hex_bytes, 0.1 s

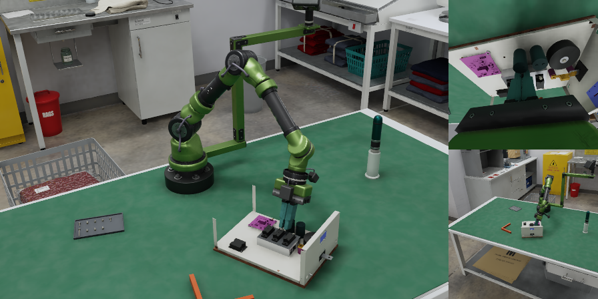R 136 843 1167, -21 94 -28, 81 0 -58, 5. Camera 905, -2 46 89, 100 4 0

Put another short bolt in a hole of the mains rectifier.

800800800800800800D90
